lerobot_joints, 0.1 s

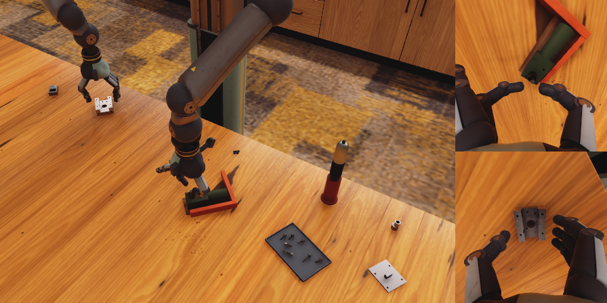R joints 76 32 -126 109 -51 -25 23, 361 -169 818, 0 0 -100, -75 66 0, 73, tips 0 -46 145, 23 44 146, 0 44 146, -23 44 146. L joints 71 42 -106 66 -59 2 14, 549 355 830, -4 -5 -100, 20 98 -5, 22, tips 0 21 129, 23 -102 129, 0 -19 131, -23 -103 129. Torso joints 876. Base. Camera 1128 845 1679, -61 -39 -69, -54 84 0
{"right_j1.pos": 75.6, "right_j2.pos": 32.4, "right_j3.pos": -126.0, "right_j4.pos": 108.7, "right_j5.pos": -50.9, "right_j6.pos": -24.7, "right_j7.pos": 23.1, "right_grip.pos": 58, "right_thumb_x.pos": 0.0, "right_thumb_y.pos": -46.0, "right_thumb_z.pos": 144.8, "right_index_x.pos": 23.0, "right_index_y.pos": 44.5, "right_index_z.pos": 146.4, "right_middle_x.pos": 0.0, "right_middle_y.pos": 44.5, "right_middle_z.pos": 146.4, "right_ring_x.pos": -23.0, "right_ring_y.pos": 44.5, "right_ring_z.pos": 146.4, "left_j1.pos": 71.1, "left_j2.pos": 42.0, "left_j3.pos": -106.1, "left_j4.pos": 66.2, "left_j5.pos": -58.8, "left_j6.pos": 1.5, "left_j7.pos": 14.1, "left_grip.pos": 17, "left_thumb_x.pos": 0.0, "left_thumb_y.pos": 21.0, "left_thumb_z.pos": 128.5, "left_index_x.pos": 23.0, "left_index_y.pos": -102.2, "left_index_z.pos": 129.5, "left_middle_x.pos": 0.0, "left_middle_y.pos": -18.7, "left_middle_z.pos": 130.6, "left_ring_x.pos": -23.0, "left_ring_y.pos": -102.8, "left_ring_z.pos": 128.9, "t1.pos": 875.8, "forward.pos": 0.0, "left.pos": 0.0, "turn_left.pos": 0.0}

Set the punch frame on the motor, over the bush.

{"right_j1.pos": 74.6, "right_j2.pos": 32.2, "right_j3.pos": -126.2, "right_j4.pos": 107.6, "right_j5.pos": -50.0, "right_j6.pos": -24.9, "right_j7.pos": 22.2, "right_grip.pos": 58, "right_thumb_x.pos": 0.0, "right_thumb_y.pos": -46.7, "right_thumb_z.pos": 144.5, "right_index_x.pos": 23.0, "right_index_y.pos": 44.6, "right_index_z.pos": 146.4, "right_middle_x.pos": 0.0, "right_middle_y.pos": 44.6, "right_middle_z.pos": 146.4, "right_ring_x.pos": -23.0, "right_ring_y.pos": 44.6, "right_ring_z.pos": 146.4, "left_j1.pos": 71.1, "left_j2.pos": 42.0, "left_j3.pos": -106.1, "left_j4.pos": 66.1, "left_j5.pos": -58.8, "left_j6.pos": 1.5, "left_j7.pos": 14.1, "left_grip.pos": 17, "left_thumb_x.pos": 0.0, "left_thumb_y.pos": 21.7, "left_thumb_z.pos": 128.6, "left_index_x.pos": 23.0, "left_index_y.pos": -102.5, "left_index_z.pos": 129.2, "left_middle_x.pos": 0.0, "left_middle_y.pos": -18.5, "left_middle_z.pos": 129.9, "left_ring_x.pos": -23.0, "left_ring_y.pos": -103.2, "left_ring_z.pos": 129.3, "t1.pos": 875.7, "forward.pos": 0.0, "left.pos": 0.0, "turn_left.pos": 0.0}
